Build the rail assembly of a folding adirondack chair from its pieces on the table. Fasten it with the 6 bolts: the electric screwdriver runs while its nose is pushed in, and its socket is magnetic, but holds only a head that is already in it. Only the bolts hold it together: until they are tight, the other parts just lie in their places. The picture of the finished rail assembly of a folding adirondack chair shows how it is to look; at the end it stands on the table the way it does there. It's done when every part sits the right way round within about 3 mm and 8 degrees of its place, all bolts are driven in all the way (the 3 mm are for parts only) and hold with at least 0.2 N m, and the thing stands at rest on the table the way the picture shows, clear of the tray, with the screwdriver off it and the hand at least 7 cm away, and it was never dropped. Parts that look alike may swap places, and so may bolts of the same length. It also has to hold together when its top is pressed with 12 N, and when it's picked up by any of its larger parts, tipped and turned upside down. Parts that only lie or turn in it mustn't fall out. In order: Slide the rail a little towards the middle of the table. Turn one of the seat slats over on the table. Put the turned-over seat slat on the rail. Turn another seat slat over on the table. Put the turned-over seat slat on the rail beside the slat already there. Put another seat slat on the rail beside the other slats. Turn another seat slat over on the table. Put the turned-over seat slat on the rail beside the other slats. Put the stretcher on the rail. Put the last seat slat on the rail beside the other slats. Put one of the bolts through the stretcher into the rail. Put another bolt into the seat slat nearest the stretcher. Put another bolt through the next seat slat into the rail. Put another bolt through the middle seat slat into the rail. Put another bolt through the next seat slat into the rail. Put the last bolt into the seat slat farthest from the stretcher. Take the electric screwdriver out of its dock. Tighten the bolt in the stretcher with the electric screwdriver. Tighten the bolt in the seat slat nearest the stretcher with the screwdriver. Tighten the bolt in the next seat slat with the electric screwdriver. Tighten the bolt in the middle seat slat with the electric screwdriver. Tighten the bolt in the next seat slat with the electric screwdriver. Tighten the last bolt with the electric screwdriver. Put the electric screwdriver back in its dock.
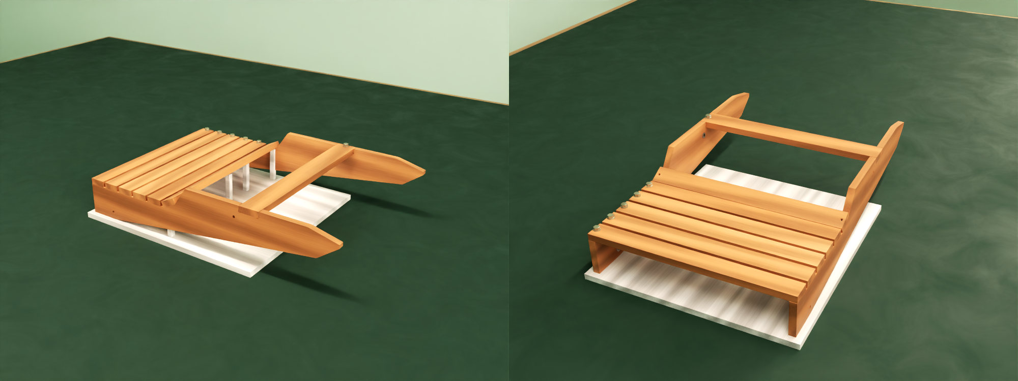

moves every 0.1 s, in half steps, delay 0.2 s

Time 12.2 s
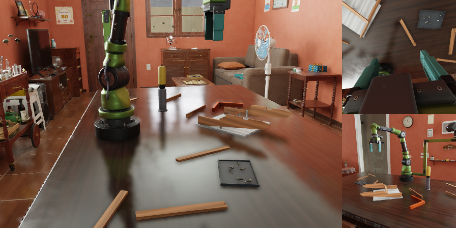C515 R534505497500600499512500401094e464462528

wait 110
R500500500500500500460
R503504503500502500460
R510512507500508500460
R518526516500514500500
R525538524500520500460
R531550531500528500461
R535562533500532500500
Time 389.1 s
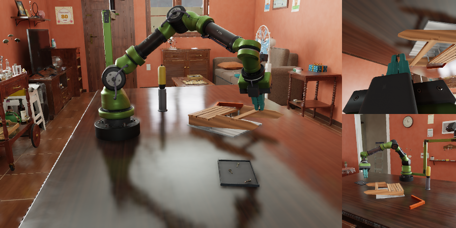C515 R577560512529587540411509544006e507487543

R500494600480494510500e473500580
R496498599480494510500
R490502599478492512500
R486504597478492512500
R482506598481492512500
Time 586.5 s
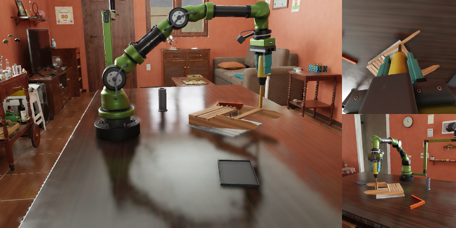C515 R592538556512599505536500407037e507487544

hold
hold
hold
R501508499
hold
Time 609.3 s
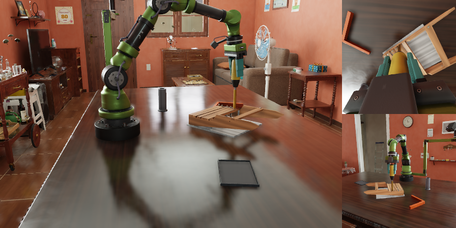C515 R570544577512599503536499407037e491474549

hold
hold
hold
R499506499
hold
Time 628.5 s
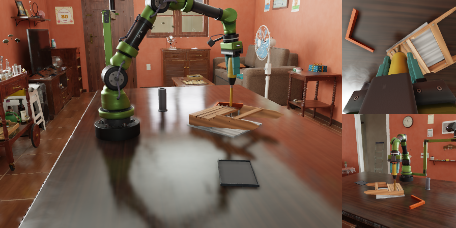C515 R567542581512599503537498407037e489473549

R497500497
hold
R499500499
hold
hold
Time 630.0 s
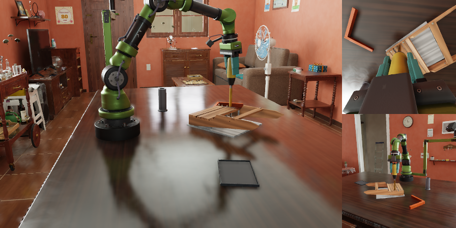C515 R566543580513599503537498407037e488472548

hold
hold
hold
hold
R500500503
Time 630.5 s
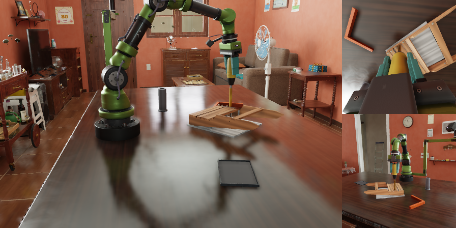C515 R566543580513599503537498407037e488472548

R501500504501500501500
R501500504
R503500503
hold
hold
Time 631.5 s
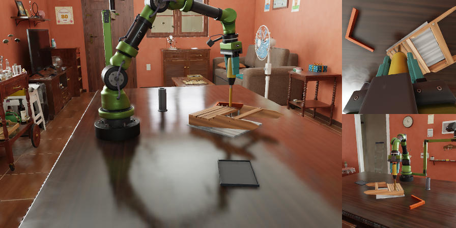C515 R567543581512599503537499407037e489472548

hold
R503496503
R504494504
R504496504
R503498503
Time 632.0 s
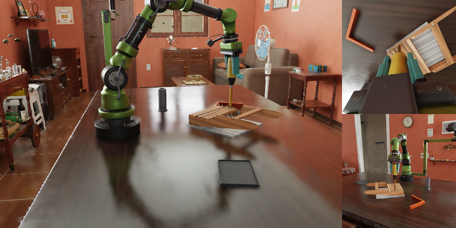C515 R567542581512599504537499407037e489473549

R501500501
hold
hold
hold
hold
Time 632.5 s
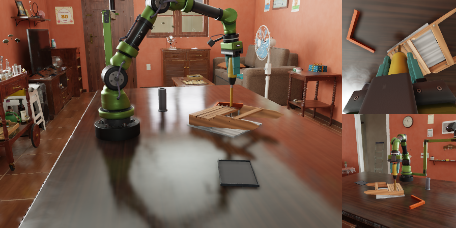C515 R568542582513599504537499407037e490473549

hold
hold
hold
hold
hold
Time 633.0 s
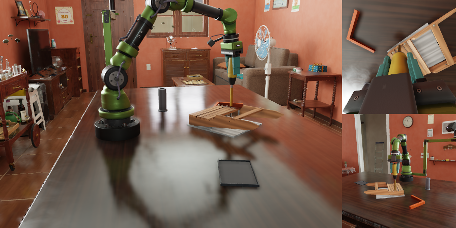C515 R568542582513599504537499407037e490473549

R501500499
hold
R499500499
R497498497
R496498496
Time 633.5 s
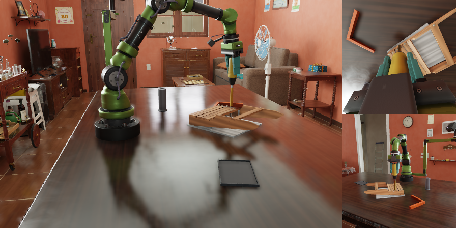C515 R568543582513599504537499407037e490473549

R495498494
R495498494
R495500494
R496500493
hold
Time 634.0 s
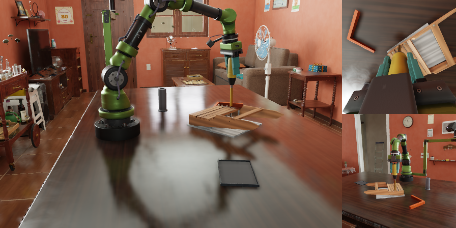C515 R567543581514599505537500407037e488472548

hold
hold
hold
hold
hold
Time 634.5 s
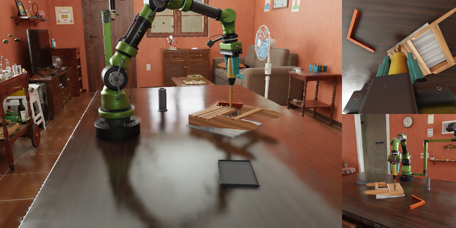C515 R567543581514599505537500407037e488472548

R497500497
hold
R496500496
hold
R496500496
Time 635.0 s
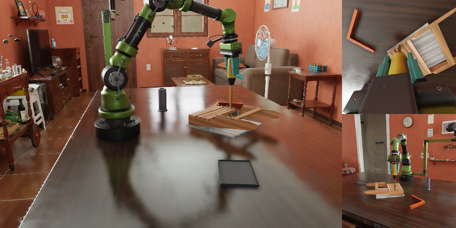C515 R567543581514599505537500407037e488472548

R496500496
hold
hold
hold
hold
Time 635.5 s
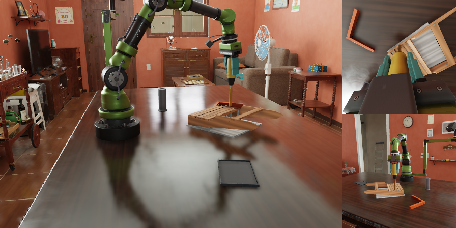C515 R566543580514599505537500407037e488471548

hold
hold
hold
R500500497
R501500499
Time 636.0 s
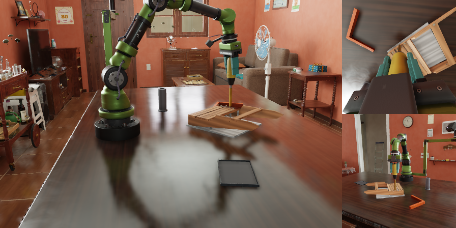C515 R566543580514599505537500407037e488471548

R501500501
hold
R501498501
R501498501
hold
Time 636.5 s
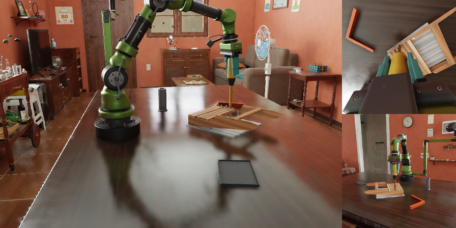C515 R566543581513599504537499407037e489472548

hold
hold
hold
hold
hold
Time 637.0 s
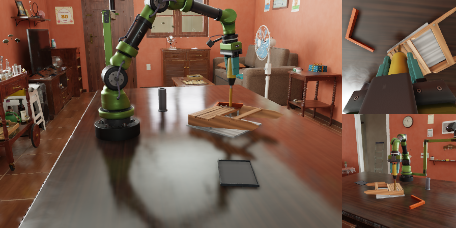C515 R567543581513599504537499407037e489472548

hold
hold
hold
hold
hold
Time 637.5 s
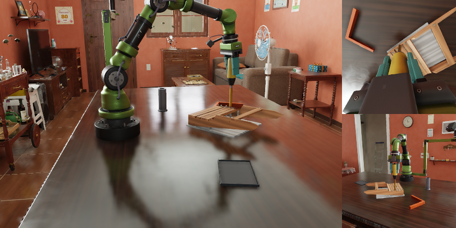C515 R567543581513599504537499407037e489472548

hold
R499498499
R497498497
R496498496
R496498496499500501500
hold
R497500497
hold
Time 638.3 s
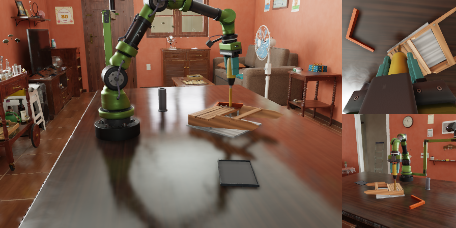C515 R566543581513599505537499407037e488472548

hold
R499502496
hold
hold
hold
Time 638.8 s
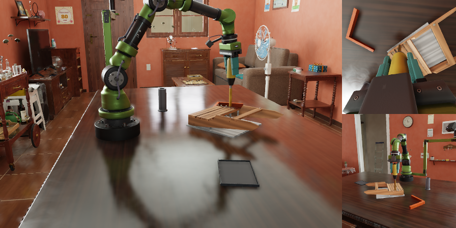C515 R566543581513599505537500407037e488472548

hold
hold
hold
R497498497
R499496499
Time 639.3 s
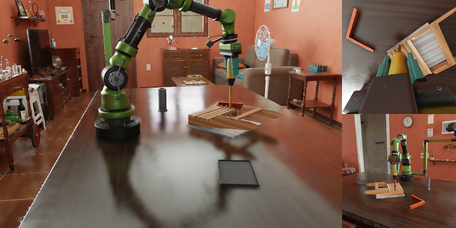C515 R566543581513599505537500407037e488472548

R501494501
R503494503
hold
R499496501
R497498497
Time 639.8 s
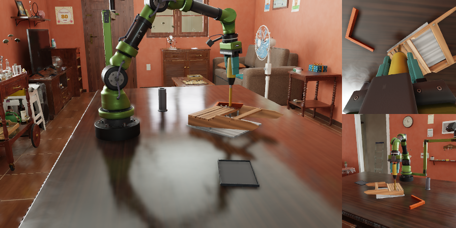C515 R566542581512599503537498407037e489472548

R496498496
hold
hold
hold
hold
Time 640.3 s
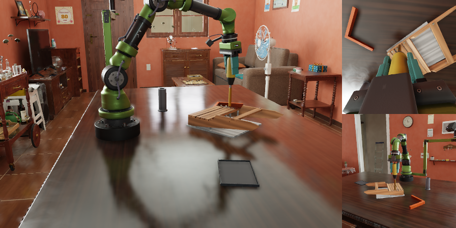C515 R566542580512599503537499407037e488472548

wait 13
R499498499
hold
R499500499
R499500499
R499500499
R499502499
hold
hold
hold
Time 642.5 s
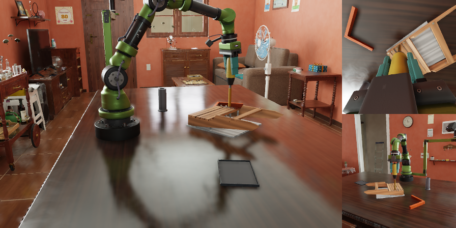C515 R565543580512599503537499407037e488471548

hold
hold
hold
hold
R501500501
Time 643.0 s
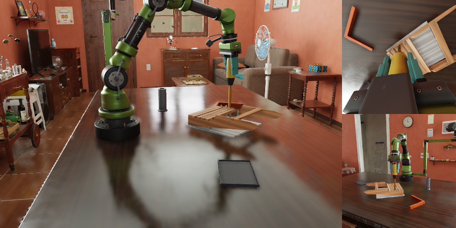C515 R565543580512599503537499407037e488471548

R501496501
R501494501
R503488503
R507484502501500499500
R510486499
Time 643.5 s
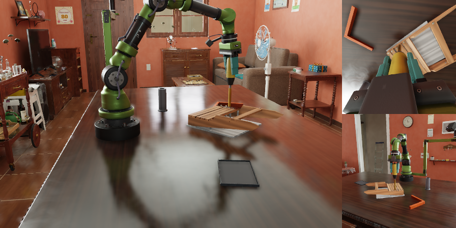C515 R565542580512599503537499407037e488472548

R509488498501502499500
R509490498
hold
hold
hold
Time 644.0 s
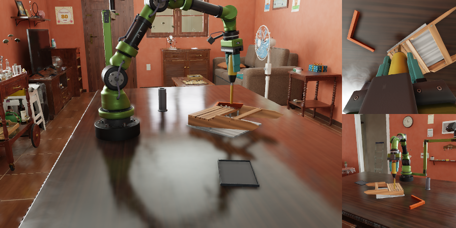C515 R568539580513599504536499407037e489472548

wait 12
R497500500
R492504500
R489506500
R490508498
R493508498
R497506500
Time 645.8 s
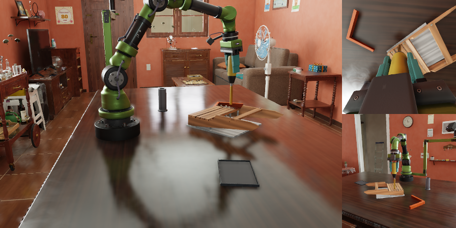C515 R566541580513599504536499407037e487471547

R499504501
hold
hold
hold
hold
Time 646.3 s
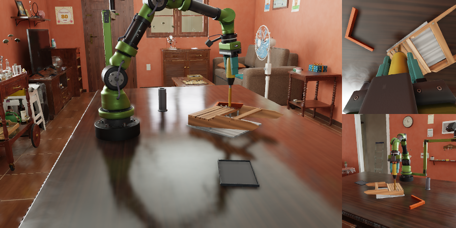C515 R565542580513599504536499407037e487471548

hold
hold
hold
R499498499
R497500497
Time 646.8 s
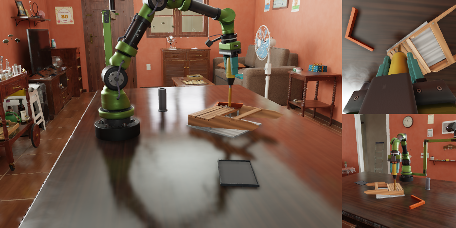C515 R565542580513599504536499407037e487471548

R497500497
R497500497
hold
R499498499
hold
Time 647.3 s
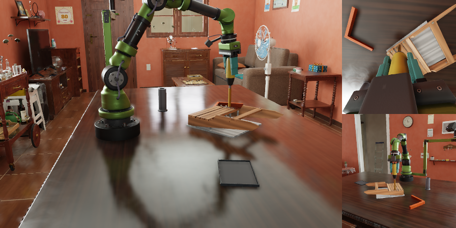C515 R565543579513599504536499407037e486471547

hold
hold
hold
hold
R497498500
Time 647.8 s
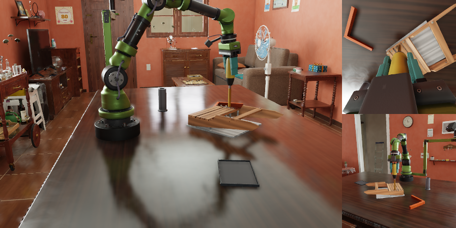C515 R565543579513599504536499407037e486471547

R497500500
hold
R499500499
hold
hold
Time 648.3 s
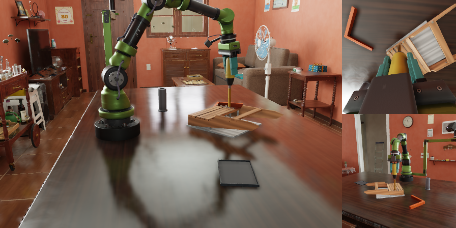C515 R565543579514599504536499407037e486470547

hold
hold
hold
hold
hold
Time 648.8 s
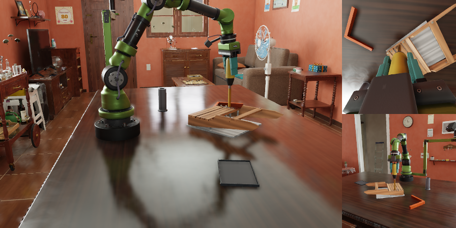C515 R565543579514599504536499407037e486470547

R499500501
R500498503
R501498504
hold
hold
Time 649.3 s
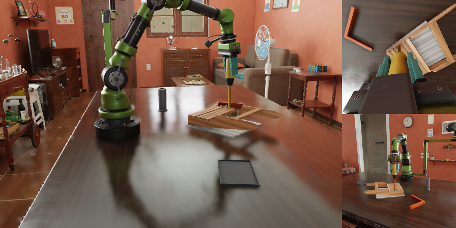C515 R565543579514599504536499407037e486471547

hold
hold
hold
hold
hold
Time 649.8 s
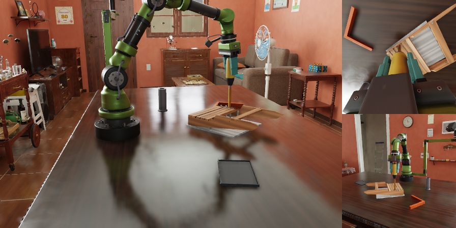C515 R565543579513599504536498407037e487471547

R500496500
R500494500
R503494500
R506494500
R506496500
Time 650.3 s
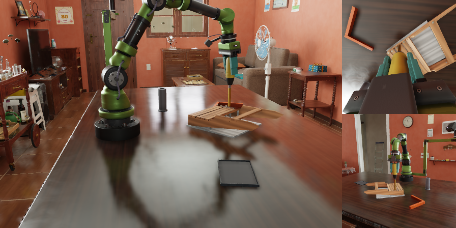C515 R565542579513599504536499407037e487471547

R503500500
R500502500
R500502500
hold
hold
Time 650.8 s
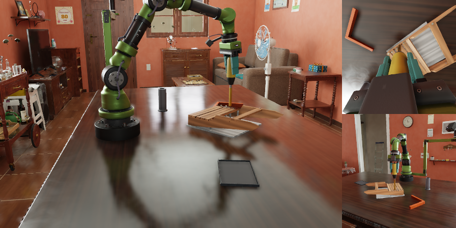C515 R566542580513599504536499407037e487471547

hold
hold
hold
hold
hold
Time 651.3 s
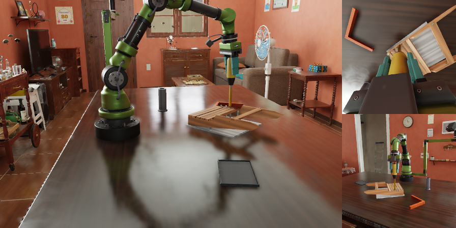C515 R566542580513599504536499407037e487471548

R497500500
hold
R496500498
R497500497
R497500497
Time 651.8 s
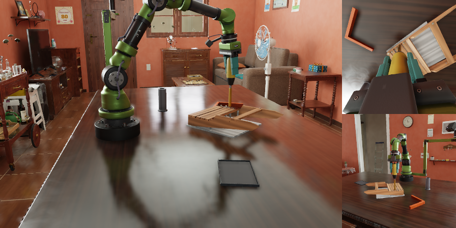C515 R565542579513599504536499407037e487471547

hold
R499500499
hold
hold
hold
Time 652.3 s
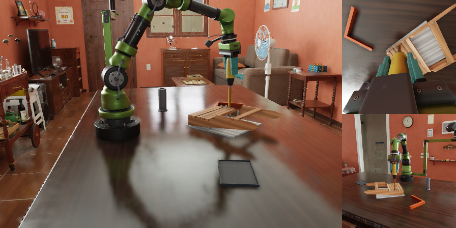C515 R565543579513599504536499407037e486471547

hold
hold
hold
R499500499
hold
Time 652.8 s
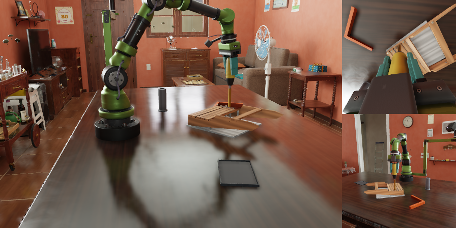C515 R565543579513599504536499407037e486471547

R497500497
hold
R497500497
hold
hold
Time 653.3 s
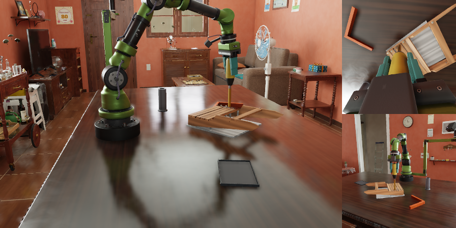C515 R565543579514599505536500407037e486470547

hold
hold
hold
hold
hold
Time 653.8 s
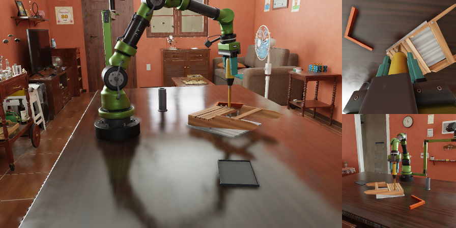C515 R565543578514599505536500407037e486470547

R500500500
R500500503
R500498503
R500498503
R500498503
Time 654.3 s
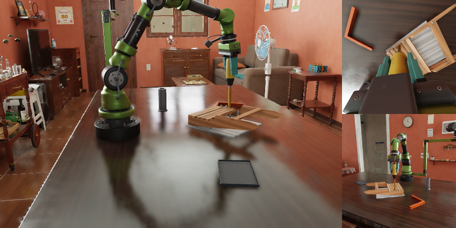C515 R565543579514599504536499407037e486471547

R500498503
hold
hold
hold
hold
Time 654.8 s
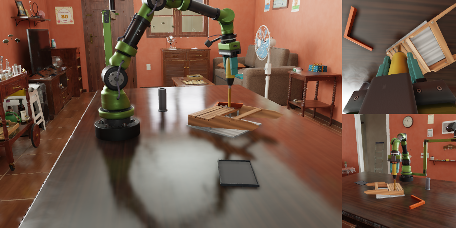C515 R565543579513599504536498407037e486471547

hold
hold
hold
hold
hold
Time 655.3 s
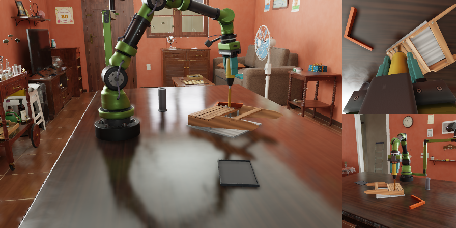C515 R565543579513599504536499407037e486471547

hold
hold
R501498501
hold
R500500503
